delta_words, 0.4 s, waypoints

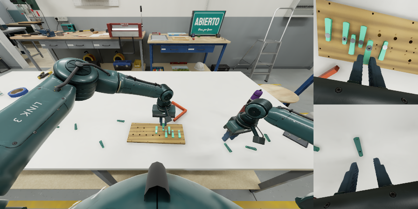R 353 479 287, -6 100 3, -97 -5 -23, 32. L 37 481 379, 2 100 0, -100 2 7, 12. Base. Head 0 42. Camera 542, 0 67 74, 100 0 0

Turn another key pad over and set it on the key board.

R right 9 down 16 near 9 tipnear 1 cw 1 tipright 4 L left 2 down 23 away 1 ccw 2 tipleft 2 close 12 B500500500
